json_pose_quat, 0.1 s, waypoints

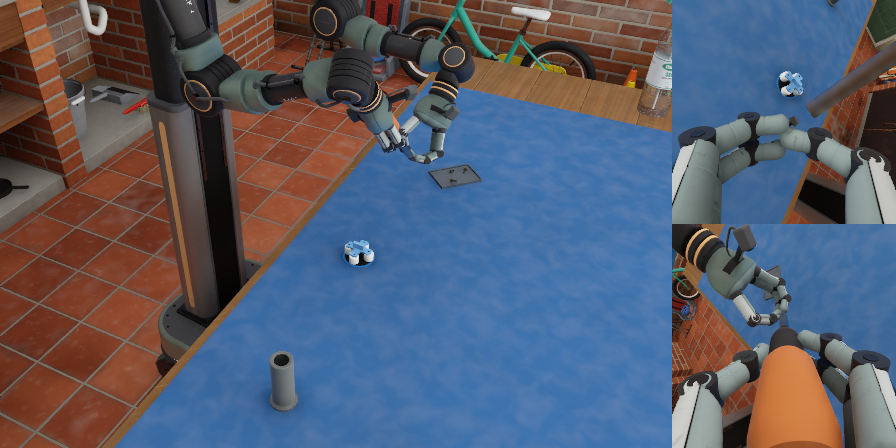R 474 -56 292, 3 67 -74, 65 -58 -50, 22, tips 0 -19 145, 12 20 146, -12 19 146. L 473 52 167, -6 -70 -71, -67 -50 55, 0, tips 0 6 130, 12 -5 131, -12 -6 129. Base. Camera 958 -1062 924, -41 68 -61, 85 53 1
{"right": {"position": [0.474, -0.056, 0.292], "rotation": [0.331, -0.879, -0.317, -0.136], "gripper": 0.022, "thumb": [0.000, -0.019, 0.145], "index": [0.012, 0.020, 0.146], "middle": [-0.012, 0.019, 0.146]}, "left": {"position": [0.473, 0.052, 0.167], "rotation": [0.365, 0.859, -0.343, 0.112], "gripper": 0.000, "thumb": [0.000, 0.006, 0.130], "index": [0.012, -0.005, 0.131], "middle": [-0.012, -0.006, 0.129]}, "base": [0.000, 0.000, 0.000]}

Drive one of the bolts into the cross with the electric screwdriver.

{"right": {"position": [0.473, -0.055, 0.289], "rotation": [0.333, -0.886, -0.296, -0.128], "gripper": 0.008, "thumb": [0.000, 0.004, 0.135], "index": [0.012, -0.001, 0.138], "middle": [-0.012, 0.000, 0.138]}, "left": {"position": [0.472, 0.053, 0.167], "rotation": [0.361, 0.863, -0.337, 0.111], "gripper": 0.001, "thumb": [0.000, 0.004, 0.128], "index": [0.012, -0.001, 0.129], "middle": [-0.012, -0.005, 0.130]}, "base": [0.000, 0.000, -0.001]}
